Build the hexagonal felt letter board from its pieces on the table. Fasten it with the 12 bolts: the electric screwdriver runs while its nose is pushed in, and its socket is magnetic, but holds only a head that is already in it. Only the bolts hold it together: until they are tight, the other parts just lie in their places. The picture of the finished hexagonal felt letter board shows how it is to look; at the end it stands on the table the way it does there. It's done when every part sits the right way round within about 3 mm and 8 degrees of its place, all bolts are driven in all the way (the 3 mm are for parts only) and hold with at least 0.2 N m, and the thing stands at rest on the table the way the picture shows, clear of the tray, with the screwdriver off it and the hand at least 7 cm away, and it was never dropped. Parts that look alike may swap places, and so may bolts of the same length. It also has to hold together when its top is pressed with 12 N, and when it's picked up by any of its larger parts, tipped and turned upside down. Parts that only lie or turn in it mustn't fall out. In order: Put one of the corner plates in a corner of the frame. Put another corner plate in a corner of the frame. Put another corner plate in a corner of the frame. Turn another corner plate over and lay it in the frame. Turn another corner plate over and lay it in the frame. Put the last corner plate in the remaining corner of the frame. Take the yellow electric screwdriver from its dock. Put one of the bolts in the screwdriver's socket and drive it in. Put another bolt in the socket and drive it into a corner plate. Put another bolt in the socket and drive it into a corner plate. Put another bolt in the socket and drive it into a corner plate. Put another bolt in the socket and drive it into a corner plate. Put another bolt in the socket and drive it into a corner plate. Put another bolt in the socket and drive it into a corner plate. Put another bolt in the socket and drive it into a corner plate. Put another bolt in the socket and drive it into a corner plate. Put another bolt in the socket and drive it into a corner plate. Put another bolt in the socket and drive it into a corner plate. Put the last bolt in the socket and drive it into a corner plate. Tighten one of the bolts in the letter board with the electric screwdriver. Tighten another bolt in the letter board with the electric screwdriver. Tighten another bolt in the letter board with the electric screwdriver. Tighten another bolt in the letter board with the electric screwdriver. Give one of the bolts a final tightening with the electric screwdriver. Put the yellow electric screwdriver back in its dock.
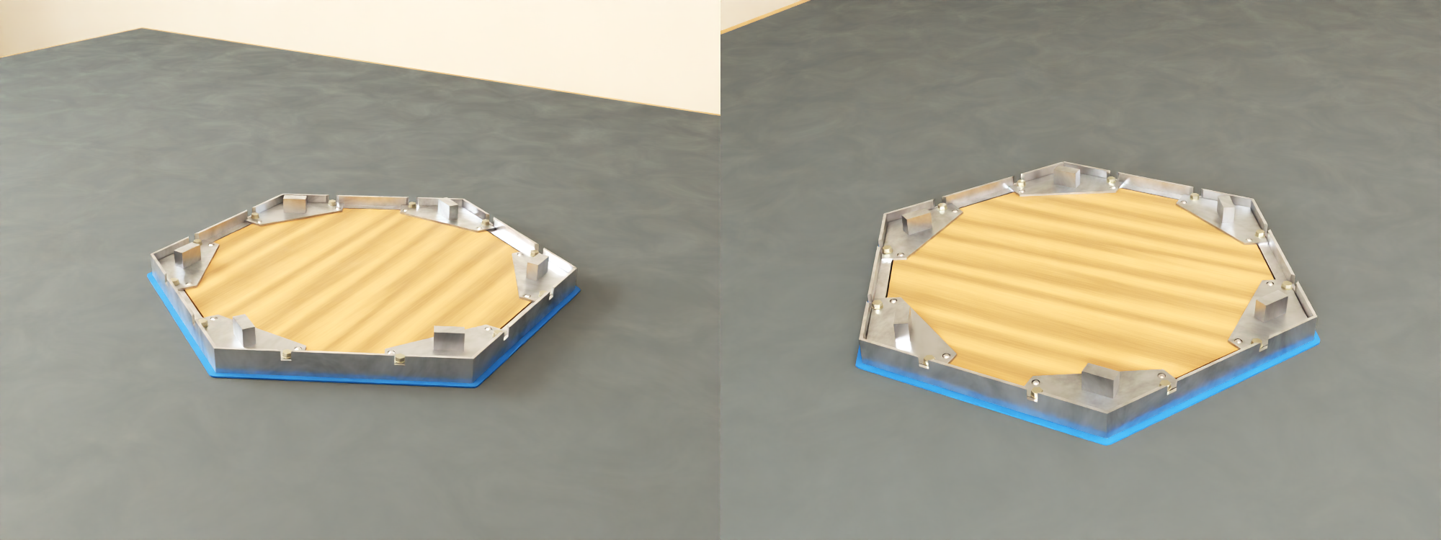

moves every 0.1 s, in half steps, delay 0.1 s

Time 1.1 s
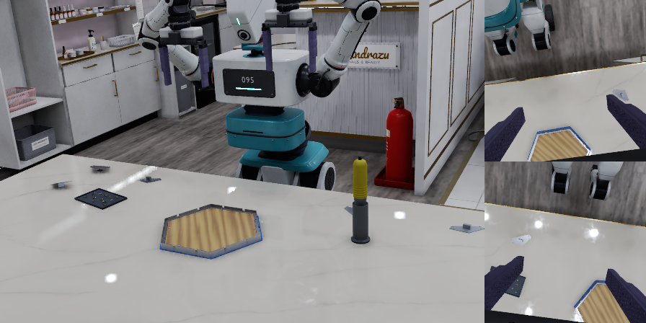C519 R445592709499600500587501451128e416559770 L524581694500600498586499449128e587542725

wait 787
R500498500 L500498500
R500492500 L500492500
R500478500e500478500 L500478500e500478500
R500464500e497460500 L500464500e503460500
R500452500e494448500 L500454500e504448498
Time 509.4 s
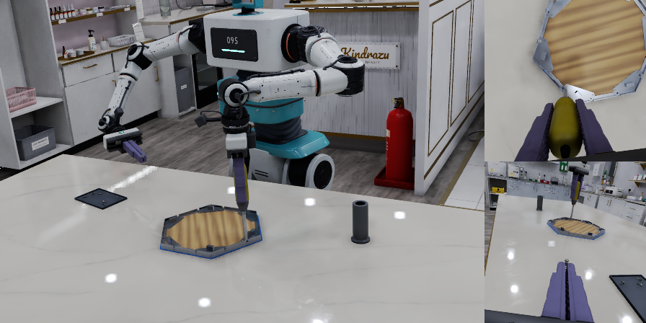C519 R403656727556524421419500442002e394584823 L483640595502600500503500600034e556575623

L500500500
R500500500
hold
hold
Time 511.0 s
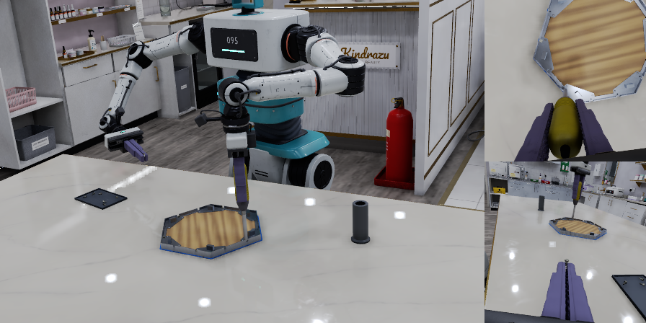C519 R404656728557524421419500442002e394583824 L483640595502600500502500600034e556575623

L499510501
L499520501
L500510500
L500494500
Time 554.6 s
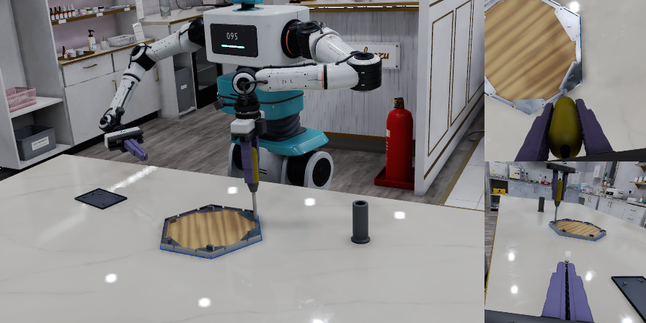C519 R404656728557523421419500441002e397586825 L489641628502600499539500592034e567573626

hold
hold
hold
hold
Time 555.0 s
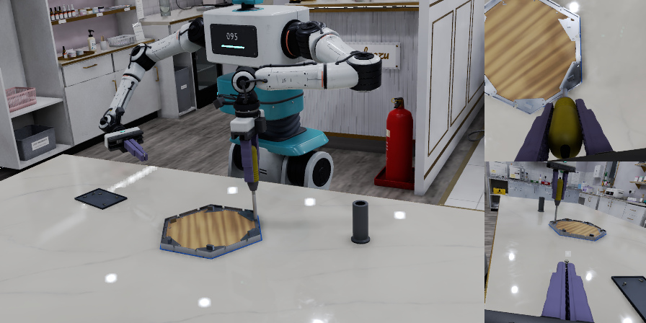C519 R404656728557523421419500441002e397586825 L489640628502600499540500592034e567573626

L499506501
L499518501
L499520501
L499502501
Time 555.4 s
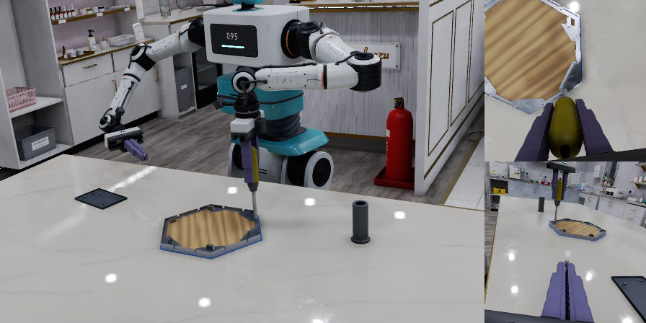C519 R404656728557523421419500441002e397586825 L489641628502600499540500592034e567574626

L500494503
hold
L499500501
L499500501
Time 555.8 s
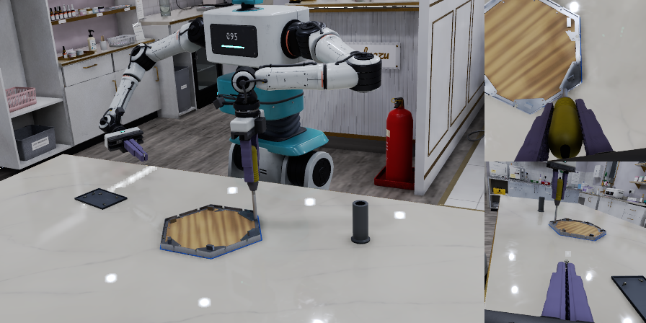C519 R404656728557523421419500441002e397586825 L489640628502600498540501592034e567573626

hold
hold
L499510501
L500520500e503498500
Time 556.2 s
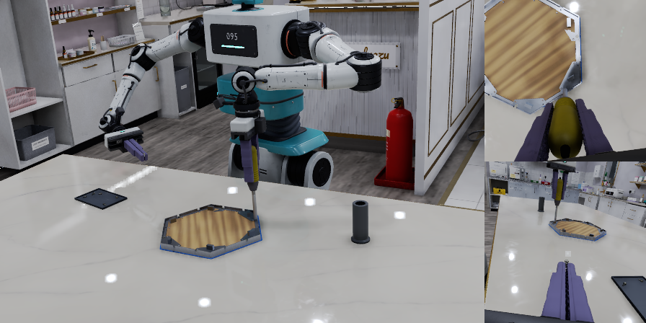C519 R404656728557523421419500441002e397586825 L489640628502600499540500592034e567573626

Re496494499 L500514500
L500498500
L500494500
hold
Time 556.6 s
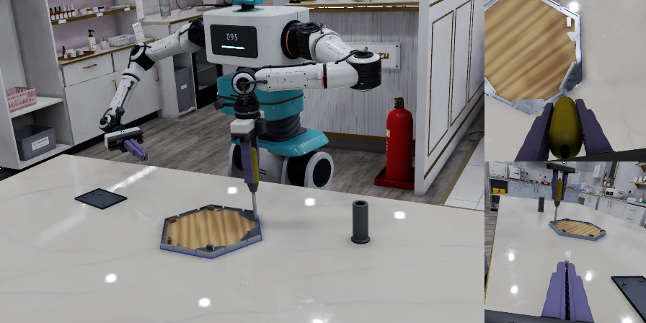C519 R404656728557523421419500442002e396585825 L489641628502600499540500592034e567572626

hold
hold
hold
L499500501501502501500
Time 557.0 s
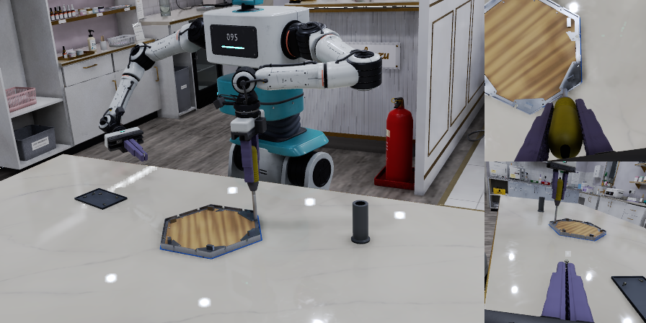C519 R404656728557523421419500441002e396585825 L489640628502600499540500592034e567572626

L499500501501522501500
L500500500501548501500
L501500501501576501500
L500502503501596501500
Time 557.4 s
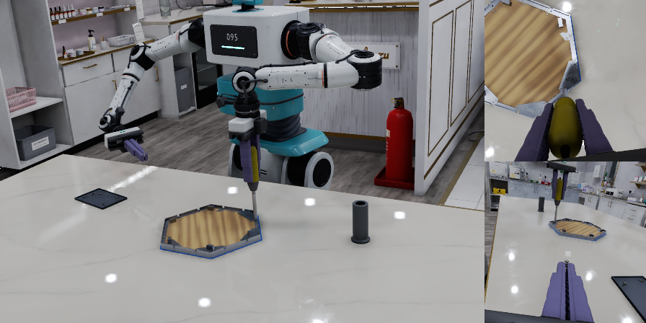C519 R404656728557523421419500441002e396585825 L489640628502600499555500583034e567572626

L500500503500606500500
L499500501501608499500
L500500500503608500500e500492500
L500500500503608500500
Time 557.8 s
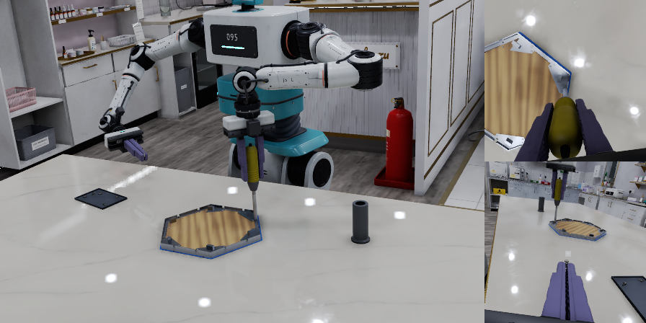C519 R404656728557523421419500441002e396585825 L489640632501600498598499521034e568572626

L501500501501608501500
L500500500501608501500
L499498501501608501500
L499498501500608500500
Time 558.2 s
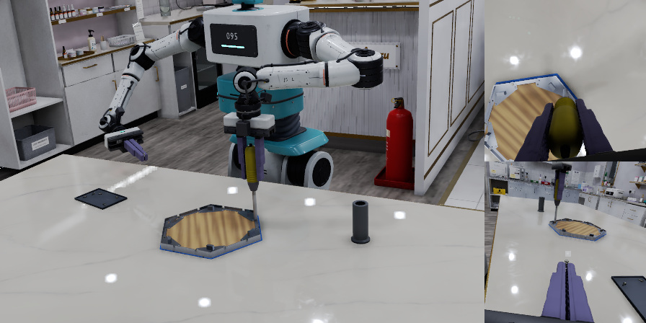C519 R404656728557523421419500441002e396585824 L491640634499600498582499443034e568571626

L499498501500610500500e499492499
L499498499503610500500
L499498499503608500500
L499500501501608501500
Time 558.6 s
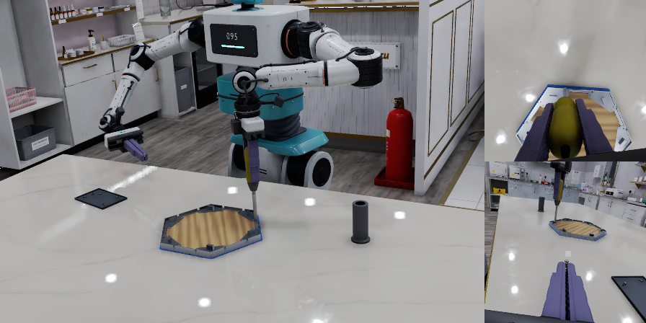C519 R404656728557523421419500441002e396585824 L495640633499600499514499401034e568571626

L499498501500608503500
L499498501501608501500
L499500501501610501500e499492499
L499500501501610501500
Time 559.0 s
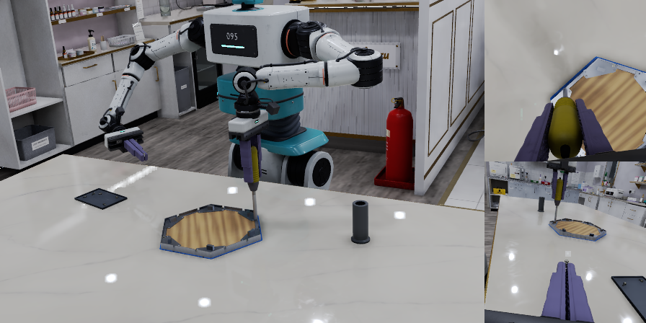C519 R404656728557523421419500441002e396585824 L497640631499600500437500422034e568571626

L499500501501608501500
L499500501501608501500
L499500501501608501500
L499500501501608501500e501494501
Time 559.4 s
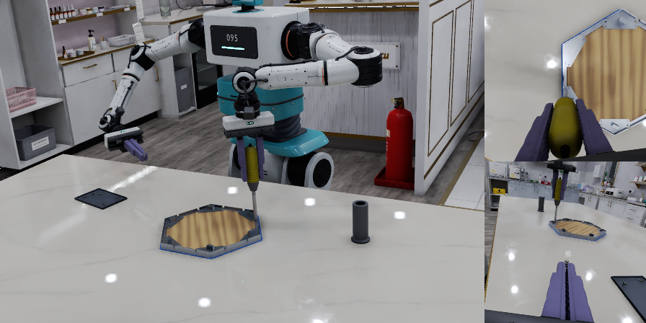C519 R404656728557523421419500442002e396585825 L496640628500600501400500494034e567570625

L499500501501608501500
L499500501501608501500
L499500501501608501500
L499500501501606501500
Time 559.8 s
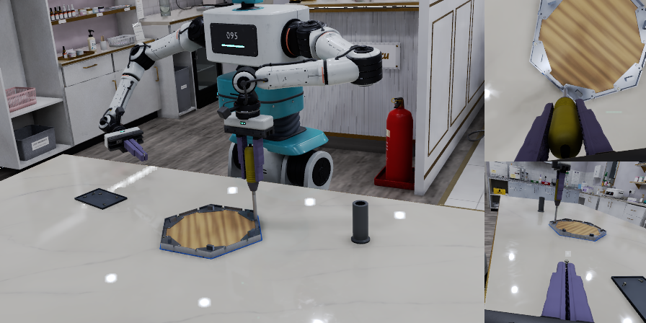C519 R404656728557523421419500441002e396585824 L494640626501600501427500569034e567569625

L499500501501586501500
L499500501501562501500
L499500501501534501500e500492500
hold
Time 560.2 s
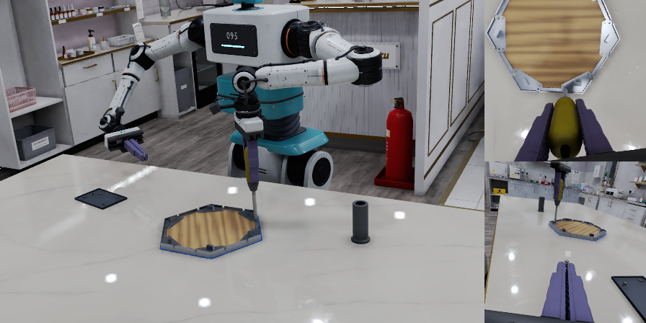C519 R404656728557523421419500441002e396585824 L491640626502600500483500599034e567570625

hold
hold
hold
L499504501
L499514501
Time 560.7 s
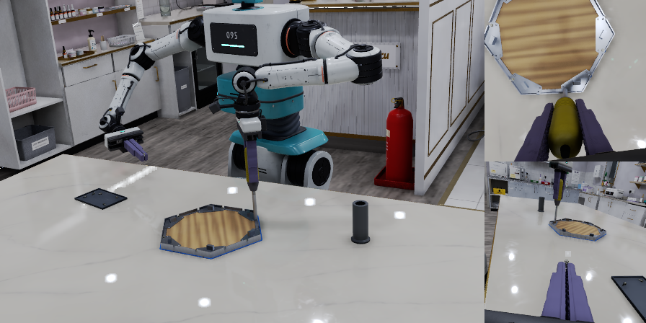C519 R404656728557523421419500441002e396585824 L491640626502600500488500599034e567568625

L499516501
L500502500
L500492500
L499494501
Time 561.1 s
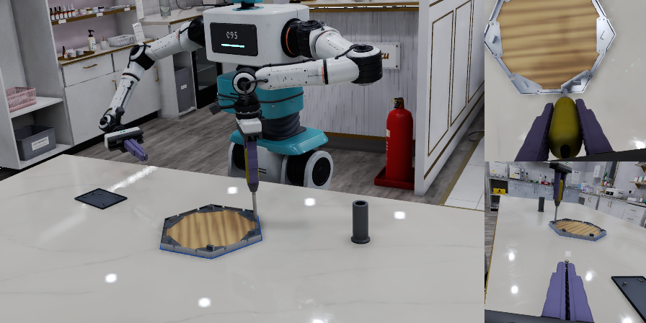C519 R404656728557523421419500441002e396585824 L491641626501600500487500599034e567569625

hold
hold
hold
hold
L499498501500488500500
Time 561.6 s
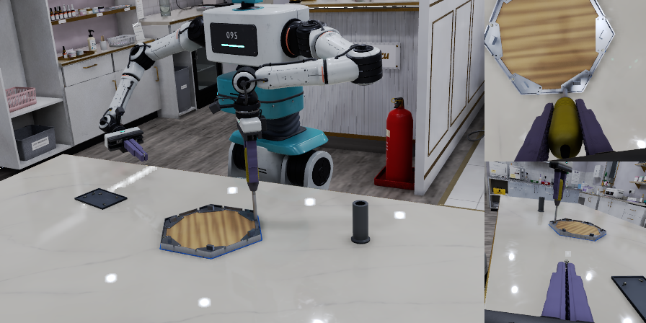C519 R404656728557523421419500441002e396585824 L491640626502600500488500599034e567569625

L500498500500466500500
L500500500501438501500
L500500500501412501500
L500500500500398500500
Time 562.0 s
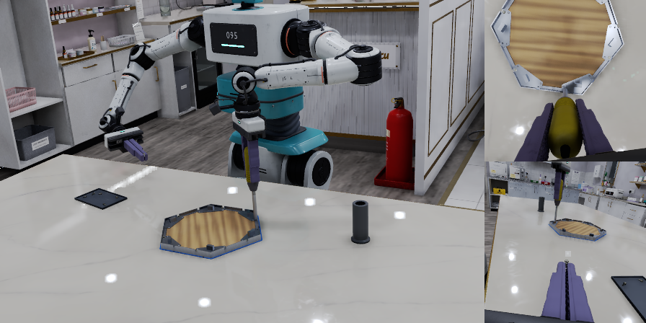C519 R404656728557523421419500441002e396585824 L492640626502600500463500593034e567569625

L500500500500394500500
L500500500501392501500e503498500
L501500501501390501500
L500500503500392500500
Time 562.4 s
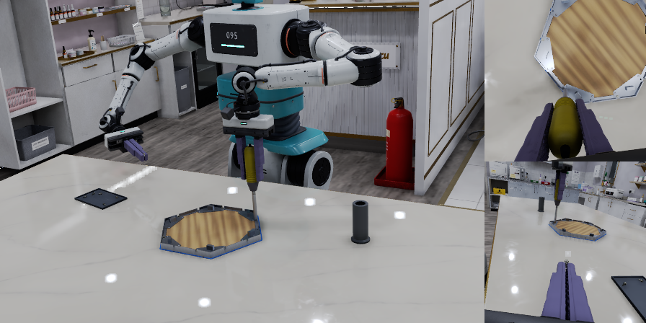C519 R404656728557523421419500441002e396585824 L495640626501600501408500539034e567570625

L500500503500392500500
L500500500501392501500
L500500500501392501500e501498501
L499500501501392501500
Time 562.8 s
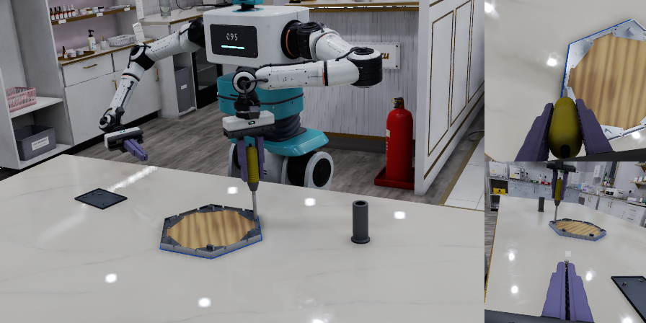C519 R404656728557523421419500441002e396585824 L497640629499600501409500459034e568571626

L500500503500392500500
L500500503500392500500
L499500501501392501500
L500500500501390501500e501498501
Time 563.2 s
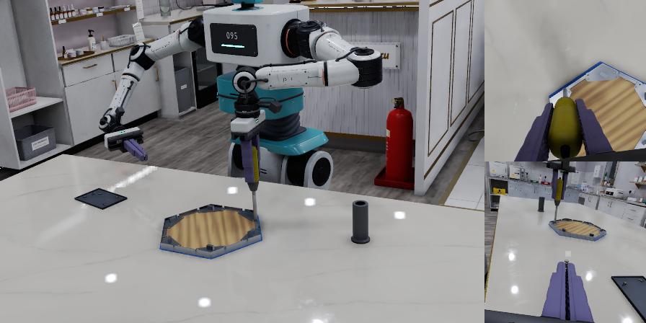C519 R404656728557523421419500441002e396585824 L496640632499600499468499405034e568571626

L499500501501390501500
L499500501501392501500
L499500501501392501500
L499500501501392501500
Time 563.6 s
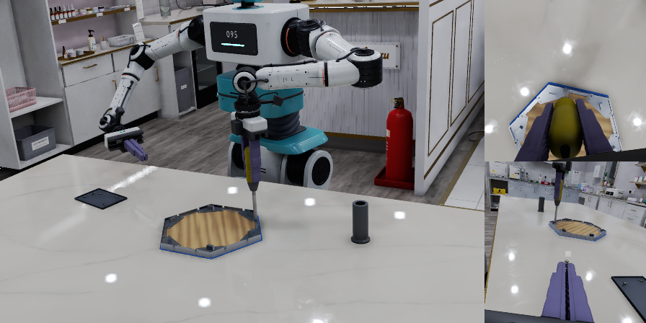C519 R404656728557523421419500441002e396585824 L493640634499600498548499412034e568571626

L500500503501392501500e503498500
L499500501501392501500
L500500500501392501500
L500500500501392501500
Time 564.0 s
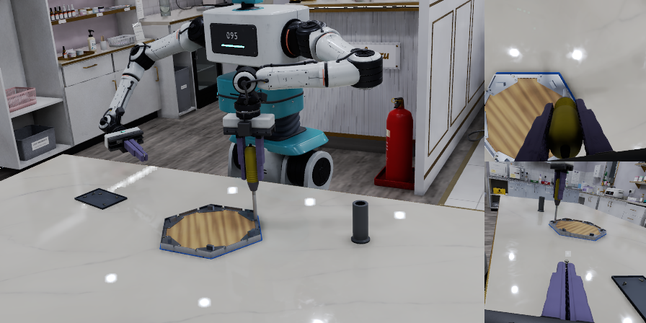C519 R404656728557523421419500441002e396585824 L490640633500600498597499475034e568572626

L499500501500392500500
L499500501500392500500
L500500500500392500500e501498501
L500500500501404501500
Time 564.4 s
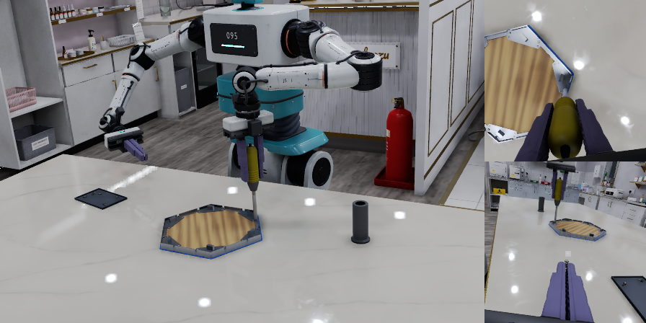C519 R404656728557523421419500442002e396585824 L489640630502600498584500554034e568573626

L499500501501426501500
L499500501500452500500
L499500501500480500500
hold
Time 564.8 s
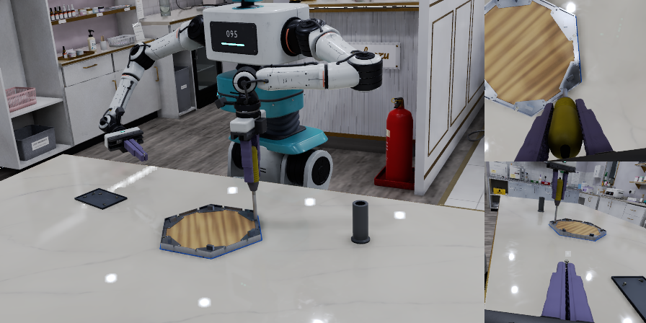C519 R404656728557523421419500441002e396585824 L489640628502600499542500591034e568573626

L500500500501500501500
hold
L499500501
L499498501
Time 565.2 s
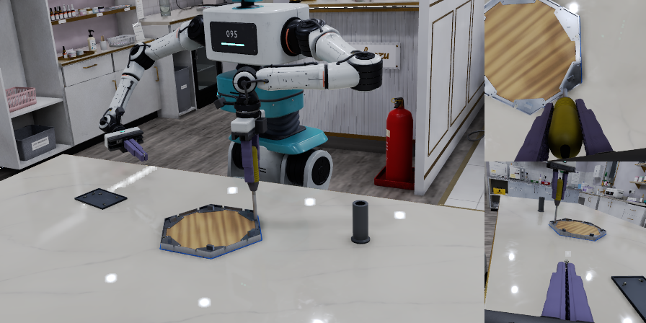C519 R404656728557523421419500441002e396584824 L489640628502600499540500592034e568573626

L499496501
L499492501
L499490501
L500488500
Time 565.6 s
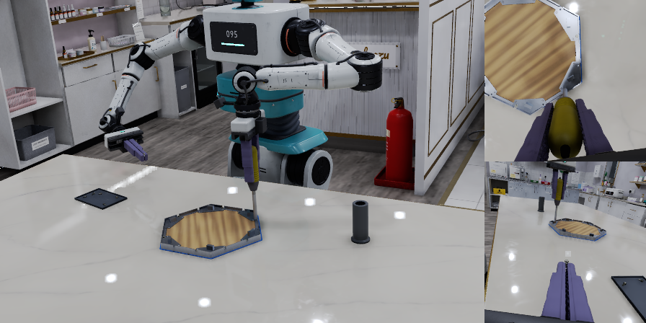C519 R404656728557523421419500441002e396584824 L489640628502600499540500592034e568573626

L500490500
L501492499
L500492500
L500492500
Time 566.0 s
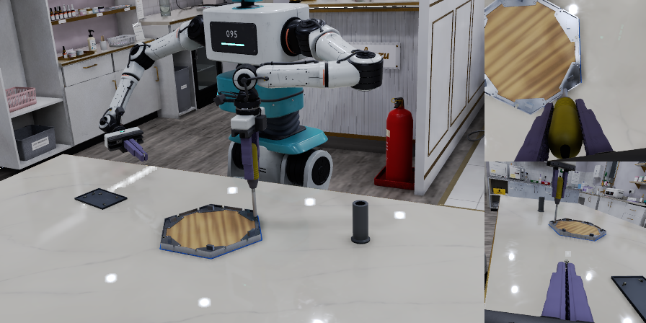C519 R404656728557523421419500442002e396584824 L489638628501600500540500592034e568572626

L500496500
hold
hold
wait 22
R503500497 L500492500
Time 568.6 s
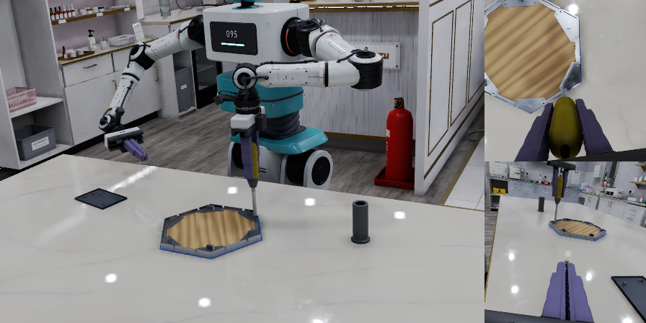C519 R404656728557523421419500441002e396584824 L489638628501600500540500592034e568572626

R507502493 L500484500500502500500
R511502488 L493470507500506500500
R513502482 L481460521500512500500
R517502478 L465462535500516500500
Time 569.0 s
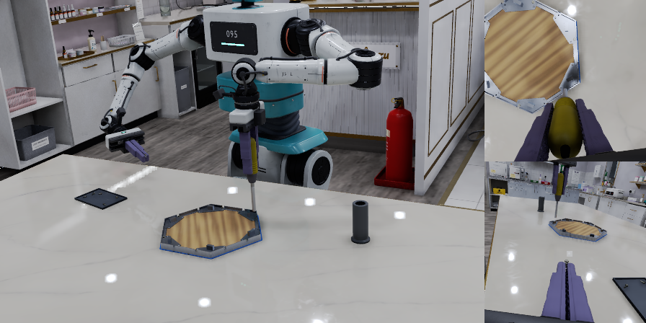C519 R406656726557523421419500441002e396585823 L488633629501600500543500590034e567572626

R520504472 L447470549500520500500e434496483
R523506466 L437480559500522500500
R525506464 L435484565500524500500
R525504464 L434486567500526500500
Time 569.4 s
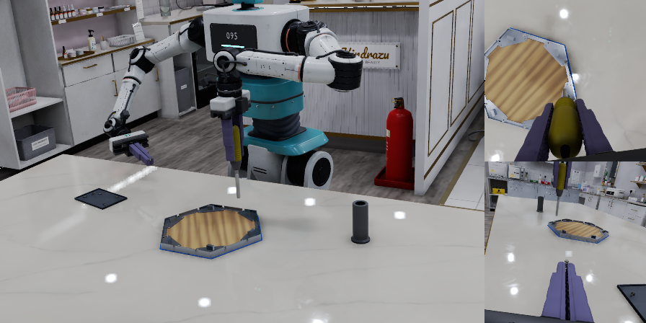C519 R410657719557523421419500441002e396588822 L476628641501600499556500583034e554571623

R525506464 L435486565500528500500
R525506464 L433484564501528501500
R524504465 L433484564501528501500
R520504469 L432484565500528500500e409490517
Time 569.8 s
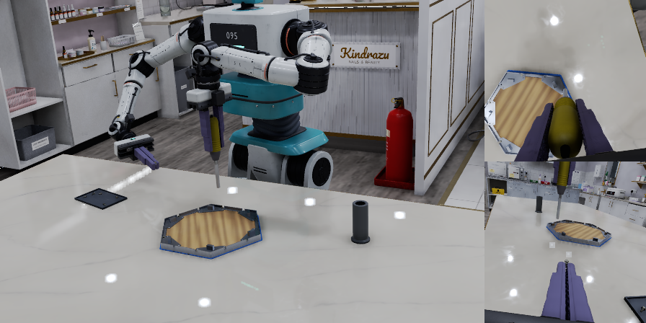C519 R416659711557523421419500441002e396591818 L461625656502600499573499569034e534572623

R515504478 L432486565500528500500
R514502485 L433484564501528501500
R511500488 L436484564500528503500
R508502491 L438484565500526503500
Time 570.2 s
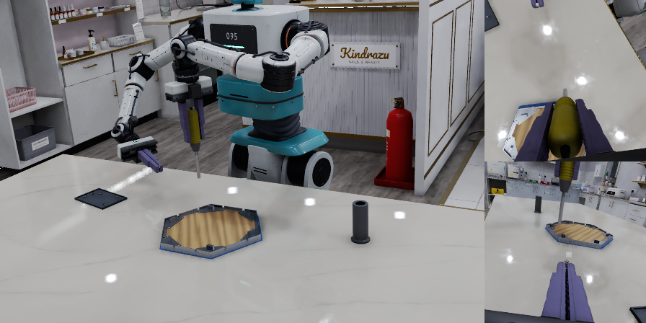C519 R419659706557523421419500441002e396594816 L447622671502600499586499552034e514570628

L436484566500526500500
R500500500 L436484566500526500500
L436486566500526503500
L435486565500526503500e437480556
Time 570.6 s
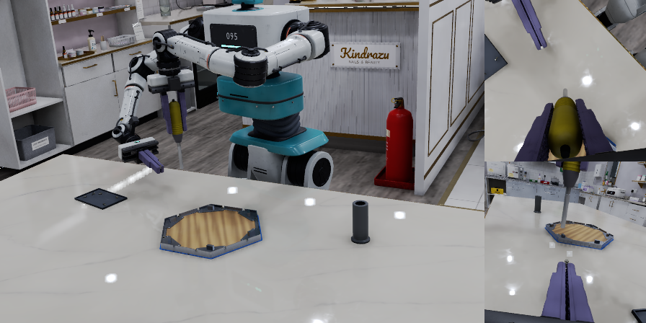C519 R420659706557523421419500442002e396595816 L433619687502600498594499533034e496568639

L435488565501524501500
L440494559500520503500
L453506549500516503500
L466508534500512503500
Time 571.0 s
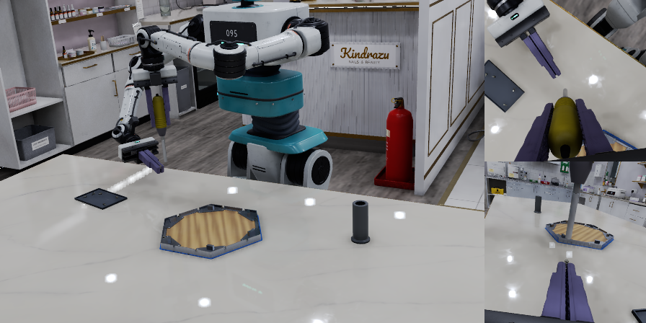C519 R420660706557523421419500441002e396594815 L420618701501600498599499517034e483565652

L478510521501508501500
L488506510
L496502504500500500500
hold
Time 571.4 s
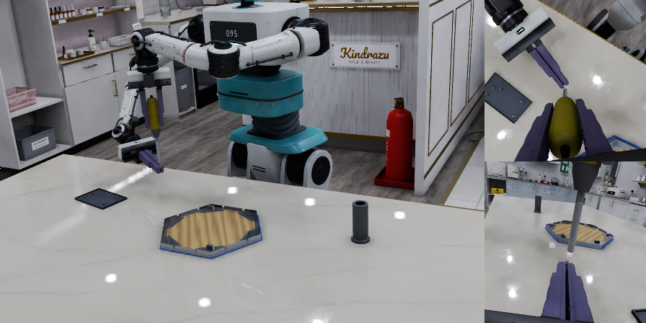C519 R420659706557523421419500441002e396594815 L416620705501600499599500512034e479565658

hold
hold
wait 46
L500502503
L500506508
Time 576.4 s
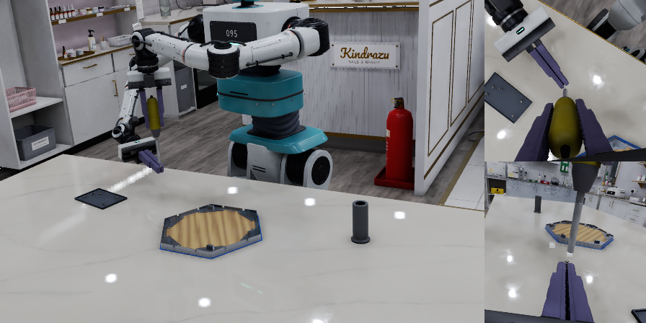C519 R420659706557523421419500441002e396594815 L416620705501600499599500512034e479565658

L500510508
L499510507
R500498500 L499508504
L500508503
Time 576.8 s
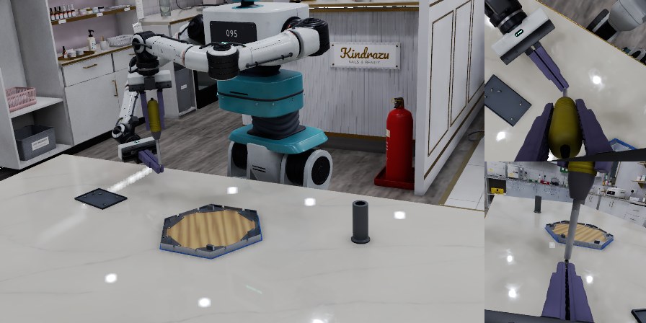C519 R420659706557523421419500441002e396594815 L416622707501600499599500512034e478566659

L501510501
R500498500500500500500 L501510501
L500510500
R501494499 L500510500
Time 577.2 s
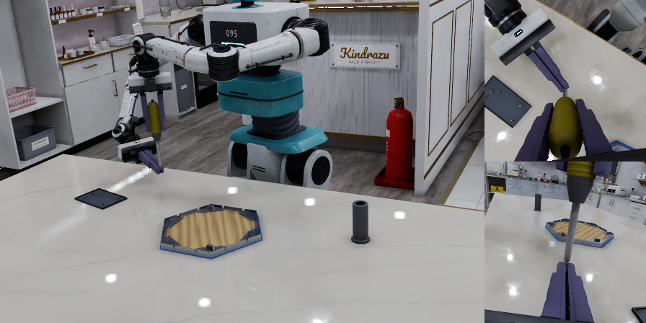C519 R419660706557525421419500442002e396594815 L416624707500600499599500512034e478567659

hold
L500508500
hold
hold
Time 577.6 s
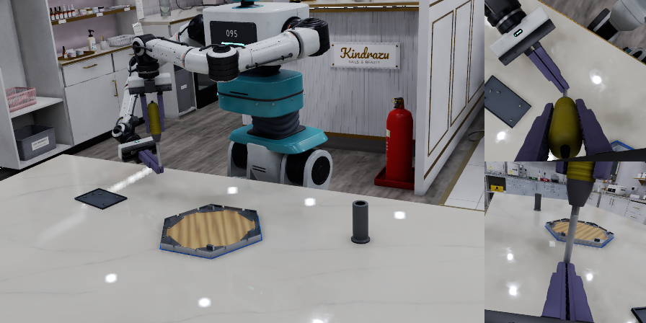C519 R420660706556525421419500442001e396593815 L416625707501600498599500512034e478568660

L501500499
L503494500
L503492500
L500494500
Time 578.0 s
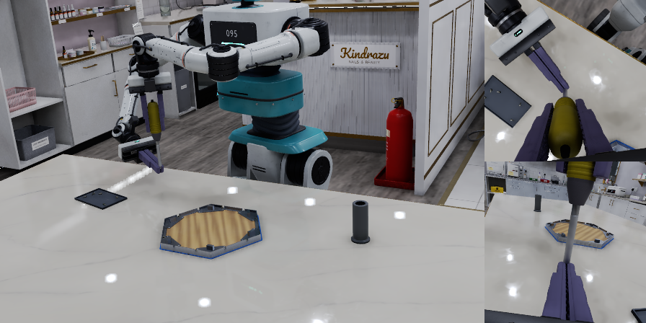C519 R420659706557524421419500442001e396593815 L416624707501600498599500512034e478567659

L500494500
hold
hold
hold
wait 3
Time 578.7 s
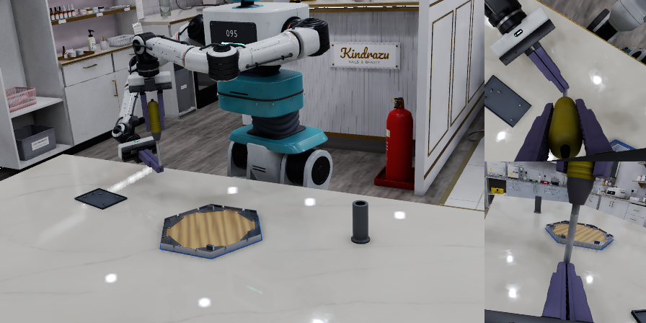C519 R420659706557523421419500441001e396594815 L416623707500600499599500512034e478567659

R500502500500500500514
R500502500500500500508
hold
hold
hold
